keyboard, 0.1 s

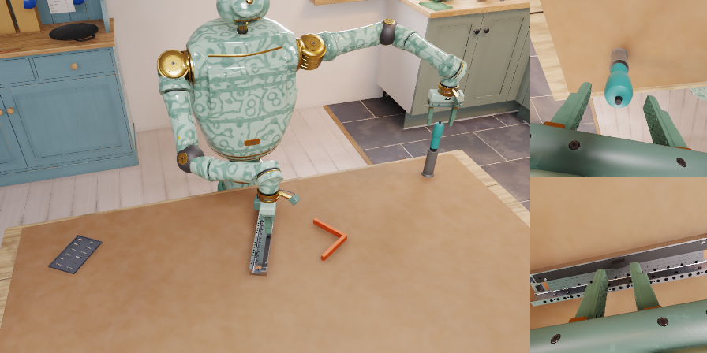R -2 1043 1136, 0 100 0, -10 0 -100, 29. L 625 874 1501, 1 100 1, -100 1 8, 65. Base. Camera 1108, -1 60 80, 100 1 0

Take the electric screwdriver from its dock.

L> f9 x10
